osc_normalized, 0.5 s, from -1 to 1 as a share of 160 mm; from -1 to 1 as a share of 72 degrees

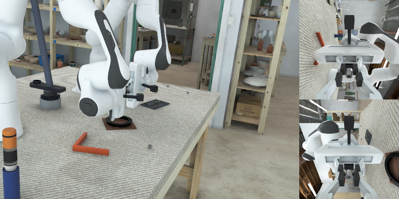R 442 -92 189, 0 100 0, 0 0 -100, 16. L 440 -66 189, 0 -100 0, 1 0 100, 26. Camera 952 -1217 528, -32 90 -29, 93 36 9

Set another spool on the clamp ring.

[-0.003, -0.121, -0.054, -0.112, -0.026, 0.003, 0.69, -0.012, 0.294, -0.005, 0.020, 0.001, 0.002, 0.35]
